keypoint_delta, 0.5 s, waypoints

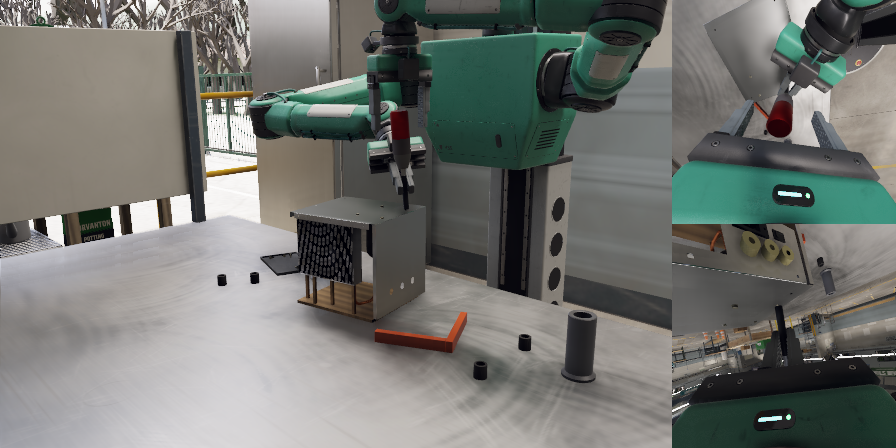R 125 204 1125, 9 51 -86, 100 -8 5, 10. L 116 85 1131, 0 100 1, 93 0 38, 86. Camera 438, -1 24 97, 100 3 0

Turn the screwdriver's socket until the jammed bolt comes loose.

R475501494561500507540502516 L500500500
